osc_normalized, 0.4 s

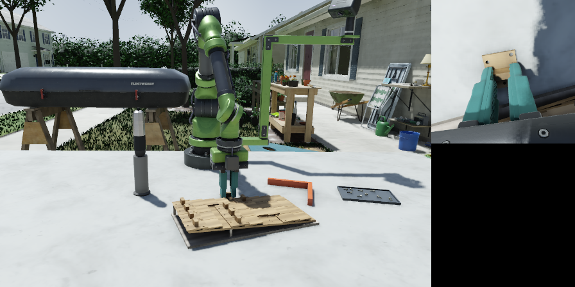R 340 61 21, 0 0 -100, -17 99 0, 17. Camera 1157 4 359, -97 2 -24, 2 100 1

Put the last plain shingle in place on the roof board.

[0.154, 0.089, 0.317, 0.000, -0.002, -0.385, 0.69]
